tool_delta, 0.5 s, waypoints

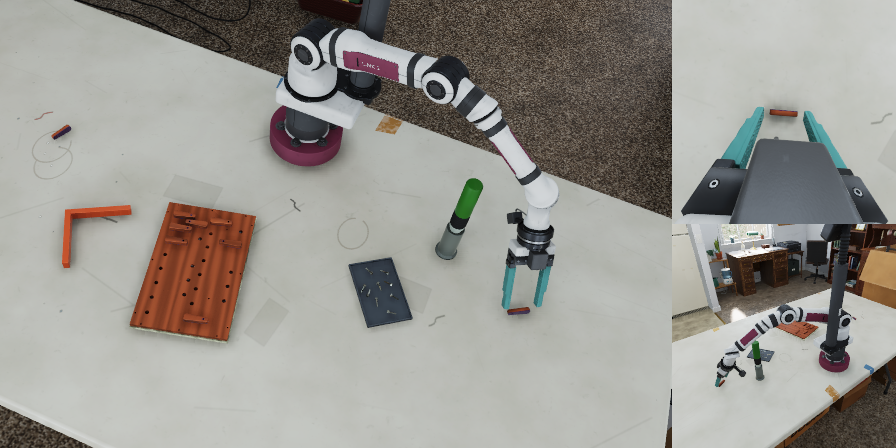R 514 1219 689, 6 88 -47, -99 0 -13, 58. Camera 1255, 9 82 57, 99 -11 0

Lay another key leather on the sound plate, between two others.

R490500519
